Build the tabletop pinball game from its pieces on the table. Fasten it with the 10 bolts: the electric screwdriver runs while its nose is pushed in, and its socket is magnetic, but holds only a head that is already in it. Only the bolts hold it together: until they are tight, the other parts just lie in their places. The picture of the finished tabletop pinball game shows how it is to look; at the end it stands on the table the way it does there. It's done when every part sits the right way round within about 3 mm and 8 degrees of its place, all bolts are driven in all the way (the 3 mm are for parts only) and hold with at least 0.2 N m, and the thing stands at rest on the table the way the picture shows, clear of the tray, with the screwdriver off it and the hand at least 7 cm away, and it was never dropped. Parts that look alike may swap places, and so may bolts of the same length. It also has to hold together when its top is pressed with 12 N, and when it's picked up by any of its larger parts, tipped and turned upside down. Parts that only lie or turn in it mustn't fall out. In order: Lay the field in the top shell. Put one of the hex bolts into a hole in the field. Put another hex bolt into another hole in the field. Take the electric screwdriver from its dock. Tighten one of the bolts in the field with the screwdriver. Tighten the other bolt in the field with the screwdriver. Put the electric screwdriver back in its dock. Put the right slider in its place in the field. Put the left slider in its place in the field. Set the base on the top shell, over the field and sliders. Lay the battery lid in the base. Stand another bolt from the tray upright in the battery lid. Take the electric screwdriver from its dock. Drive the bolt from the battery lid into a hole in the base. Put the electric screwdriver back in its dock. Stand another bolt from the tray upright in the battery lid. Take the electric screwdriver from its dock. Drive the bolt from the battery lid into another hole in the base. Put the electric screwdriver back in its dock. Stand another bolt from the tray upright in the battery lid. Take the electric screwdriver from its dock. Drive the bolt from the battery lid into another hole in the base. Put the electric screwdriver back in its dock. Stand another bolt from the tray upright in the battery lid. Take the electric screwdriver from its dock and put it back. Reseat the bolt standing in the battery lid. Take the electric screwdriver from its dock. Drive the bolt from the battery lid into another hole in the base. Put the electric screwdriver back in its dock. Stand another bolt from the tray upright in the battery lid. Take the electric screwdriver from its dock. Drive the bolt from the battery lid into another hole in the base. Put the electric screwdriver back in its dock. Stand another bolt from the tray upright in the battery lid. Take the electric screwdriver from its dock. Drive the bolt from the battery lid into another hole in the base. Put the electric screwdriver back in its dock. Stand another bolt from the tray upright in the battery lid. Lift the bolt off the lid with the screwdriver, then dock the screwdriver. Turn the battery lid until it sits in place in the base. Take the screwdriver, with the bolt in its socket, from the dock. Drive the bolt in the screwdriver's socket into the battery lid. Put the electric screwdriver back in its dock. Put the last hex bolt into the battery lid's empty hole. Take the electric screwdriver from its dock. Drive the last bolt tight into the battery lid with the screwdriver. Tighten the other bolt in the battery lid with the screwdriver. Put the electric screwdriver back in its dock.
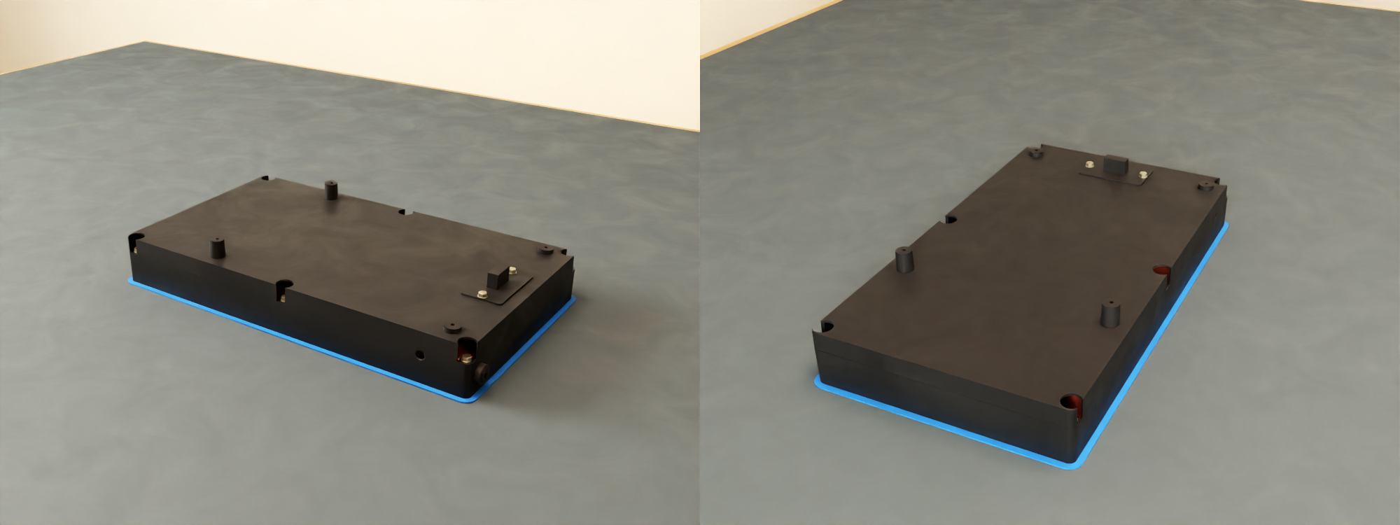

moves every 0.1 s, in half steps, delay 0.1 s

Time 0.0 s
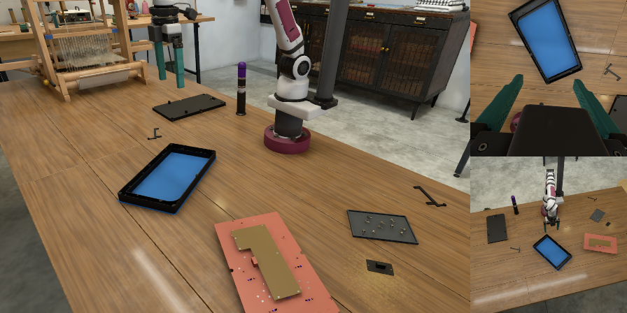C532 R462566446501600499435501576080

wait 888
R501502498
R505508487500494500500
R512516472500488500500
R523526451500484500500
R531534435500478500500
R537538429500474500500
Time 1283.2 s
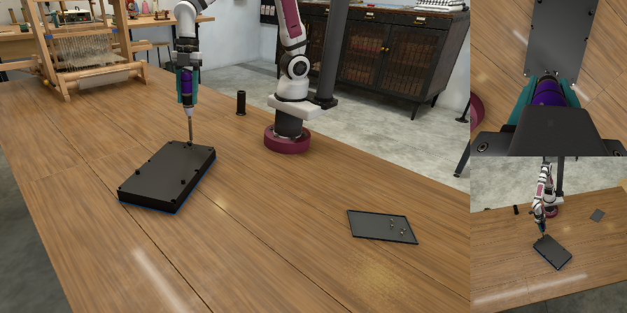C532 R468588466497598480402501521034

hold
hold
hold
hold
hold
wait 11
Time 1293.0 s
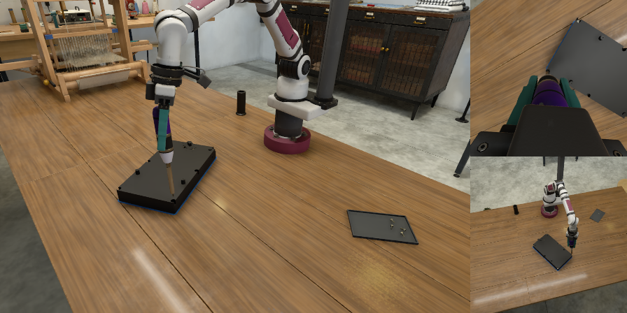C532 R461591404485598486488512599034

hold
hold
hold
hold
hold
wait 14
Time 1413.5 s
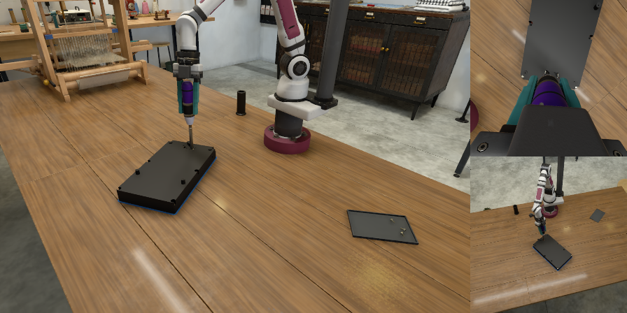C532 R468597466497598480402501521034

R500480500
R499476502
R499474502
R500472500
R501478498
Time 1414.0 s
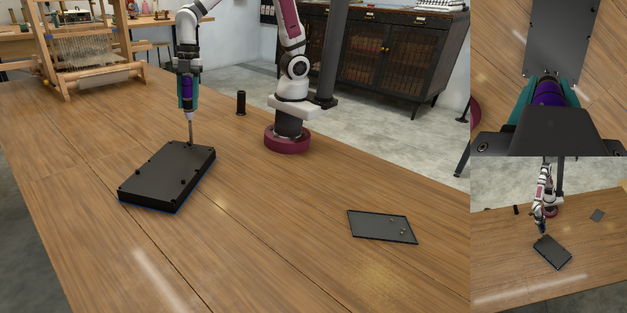C532 R468592467497598480402501521034

R500488500
hold
hold
hold
hold
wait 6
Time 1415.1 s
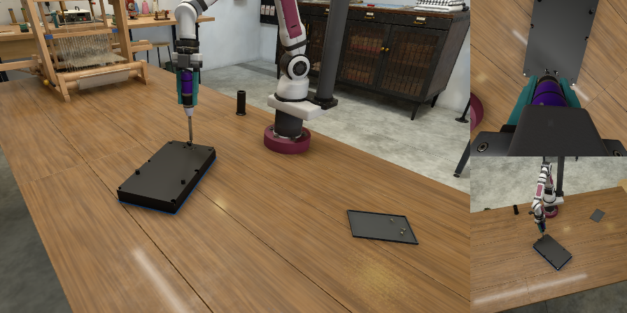C532 R468589466497598480402501521034

hold
hold
hold
hold
hold
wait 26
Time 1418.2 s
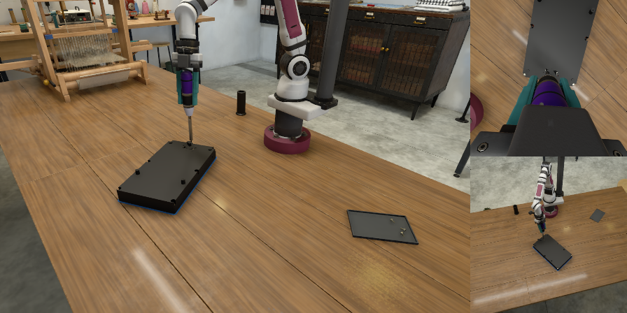C532 R468589466497598480402501521034

hold
hold
hold
hold
hold
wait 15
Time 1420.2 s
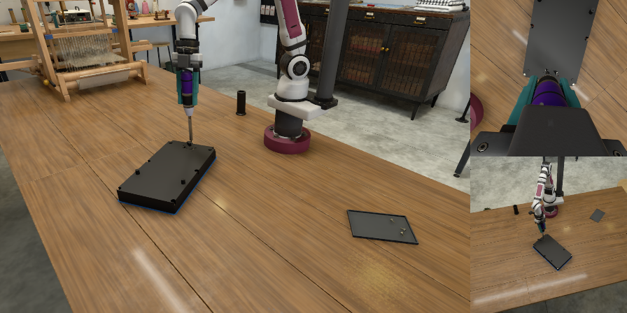C532 R468589466497598480402501521034

hold
hold
hold
hold
hold
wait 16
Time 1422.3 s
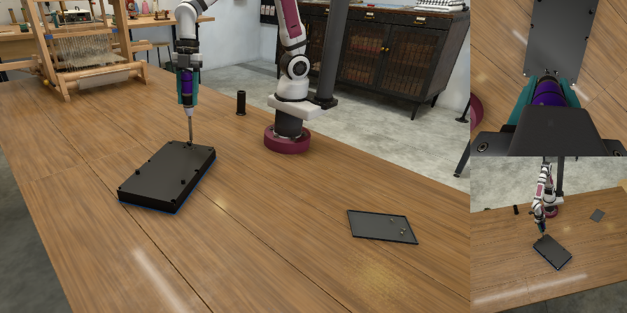C532 R468589466497598480402501521034

hold
hold
hold
hold
hold
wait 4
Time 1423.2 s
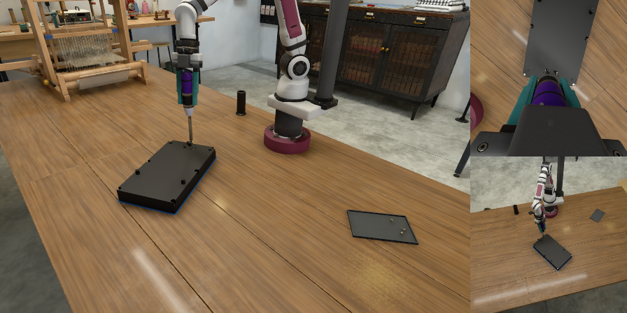C532 R468589466497598480402501521034

hold
hold
hold
hold
hold
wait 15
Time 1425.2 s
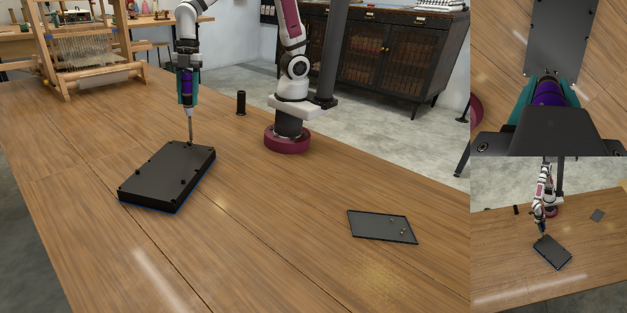C532 R468589466497598480402501521034

hold
hold
hold
hold
hold
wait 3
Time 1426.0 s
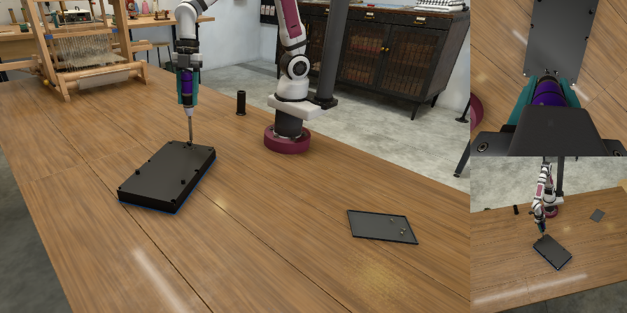C532 R468589466497598480402501521034

hold
hold
hold
hold
hold
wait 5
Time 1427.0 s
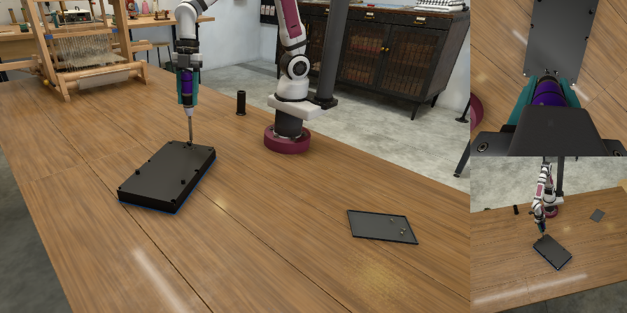C532 R468589466497598480402501521034

hold
hold
hold
hold
hold
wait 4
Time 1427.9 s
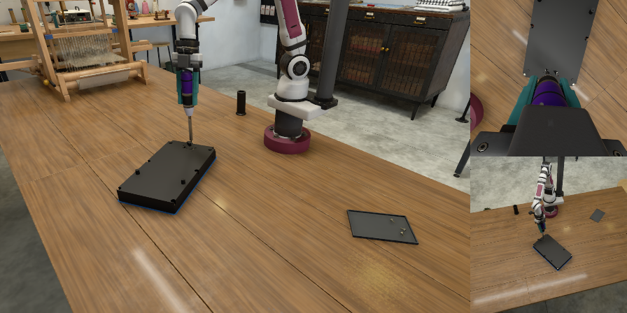C532 R468589466497598480402501521034

hold
hold
hold
hold
hold
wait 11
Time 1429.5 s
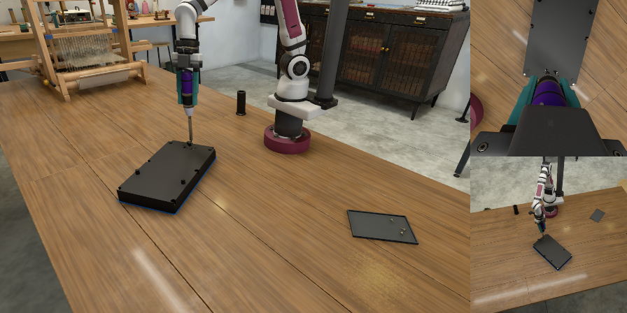C532 R468589466497598480402501521034

hold
hold
hold
hold
hold
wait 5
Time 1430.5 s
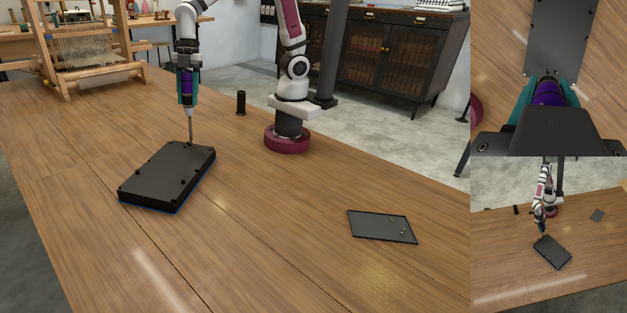C532 R468589466497598480402501521034

hold
hold
hold
hold
hold
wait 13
